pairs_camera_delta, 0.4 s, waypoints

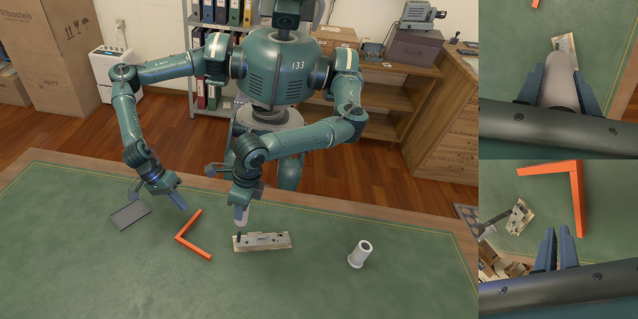R -175 143 859, 53 75 40, -74 17 66, 6. L 6 130 731, -8 71 70, 34 -64 69, 37. Base. Camera 796, 6 -73 -68

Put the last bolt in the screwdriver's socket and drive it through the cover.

R: position x=-60 y=-10 z=+18 rotation rx=+18.5 ry=+19.4 rz=+18.6 grip=+2 | L: position x=+0 y=+0 z=+0 rotation rx=-0.2 ry=-0.2 rz=+0.0 grip=-10 | base forward=+0 left=+1 turn_left=+0.0
